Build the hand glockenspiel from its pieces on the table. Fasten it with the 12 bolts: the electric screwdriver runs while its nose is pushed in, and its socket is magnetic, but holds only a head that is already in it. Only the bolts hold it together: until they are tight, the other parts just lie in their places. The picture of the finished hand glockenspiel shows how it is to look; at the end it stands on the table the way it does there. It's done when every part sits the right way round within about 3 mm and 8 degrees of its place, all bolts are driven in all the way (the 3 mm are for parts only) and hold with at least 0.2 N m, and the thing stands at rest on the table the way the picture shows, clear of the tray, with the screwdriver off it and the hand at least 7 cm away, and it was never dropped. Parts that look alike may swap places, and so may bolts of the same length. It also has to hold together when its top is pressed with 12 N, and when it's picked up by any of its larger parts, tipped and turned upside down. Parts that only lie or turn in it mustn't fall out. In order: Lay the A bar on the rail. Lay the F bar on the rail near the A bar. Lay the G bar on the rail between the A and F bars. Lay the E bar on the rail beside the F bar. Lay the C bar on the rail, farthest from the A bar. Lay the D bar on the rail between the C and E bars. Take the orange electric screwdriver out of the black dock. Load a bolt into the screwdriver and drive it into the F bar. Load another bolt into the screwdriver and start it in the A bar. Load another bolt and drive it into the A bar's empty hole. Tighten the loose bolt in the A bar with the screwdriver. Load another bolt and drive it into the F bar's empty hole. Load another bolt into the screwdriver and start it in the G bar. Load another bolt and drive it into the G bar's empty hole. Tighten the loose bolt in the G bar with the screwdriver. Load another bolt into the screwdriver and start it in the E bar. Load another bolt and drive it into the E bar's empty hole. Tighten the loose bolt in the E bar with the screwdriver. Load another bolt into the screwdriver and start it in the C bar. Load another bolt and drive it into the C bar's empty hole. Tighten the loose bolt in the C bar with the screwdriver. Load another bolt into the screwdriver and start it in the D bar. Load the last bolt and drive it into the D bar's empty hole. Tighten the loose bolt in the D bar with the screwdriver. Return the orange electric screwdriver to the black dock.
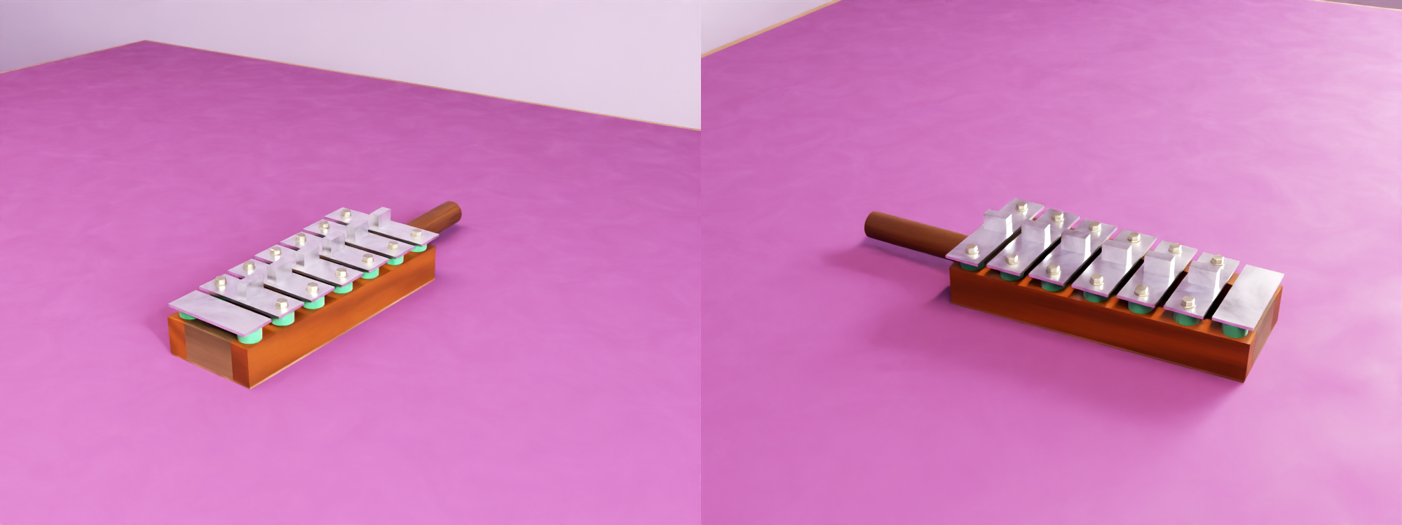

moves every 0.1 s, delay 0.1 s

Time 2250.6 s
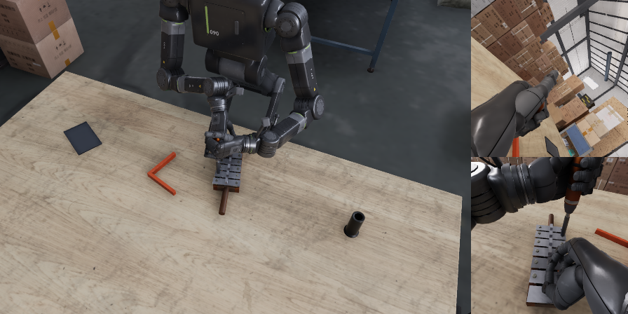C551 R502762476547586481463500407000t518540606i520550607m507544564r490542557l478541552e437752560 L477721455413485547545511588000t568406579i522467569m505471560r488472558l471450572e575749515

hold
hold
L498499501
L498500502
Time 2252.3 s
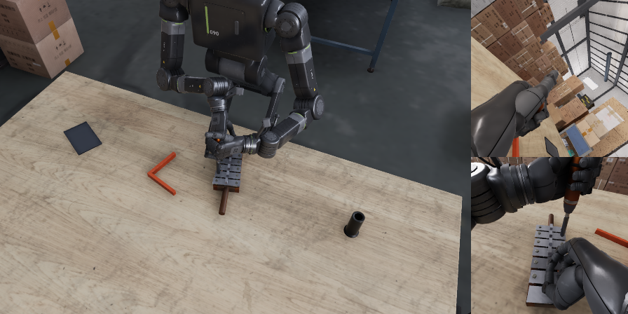C551 R502762476547586481463500407000t518540606i520550607m507544564r490542557l478541552e437752560 L477721455413485547545511588000t568406579i522467569m505471560r488472558l471450572e574749515

hold
hold
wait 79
R500500500 L499500500
R500502500 L499502500
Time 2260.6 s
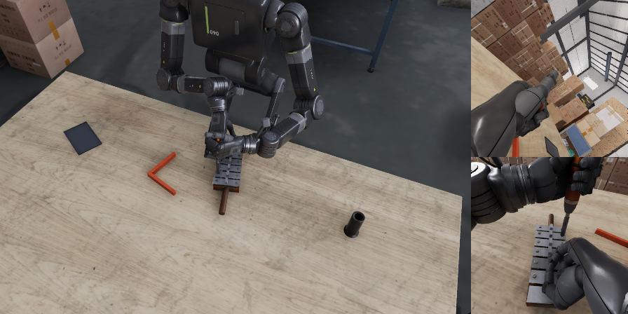C551 R502762476547586481463500407000t518540606i520550607m507544564r490542557l478541552e437752560 L477721455413485547545511588000t568406579i522467569m505471560r488472558l471450572e574749515

R500504500 L499504500
R500505500 L499506501
R499504499 L499506501e501501502
R498504499 L499506500
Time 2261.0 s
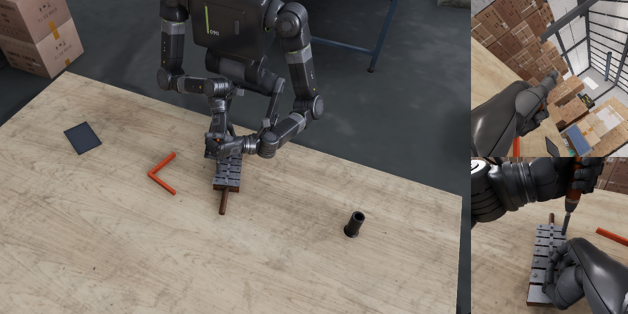C551 R503764476547586481463500407000t518540606i520550607m507544564r490542557l478541552e437752561 L476722455413486547545511588000t568406579i522467569m505471560r488472558l471450572e574749515

R498503499
R498504499 L498505500
L498505500
hold
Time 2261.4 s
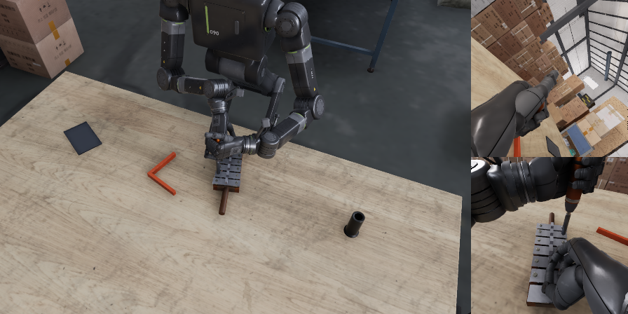C551 R503764476547586481463500407000t518540606i520549607m507544564r490542557l478541552e437752561 L476722455413486547545512588000t568406579i522467569m505471560r488472558l471450572e574749515

L499505499
hold
L499505499
hold
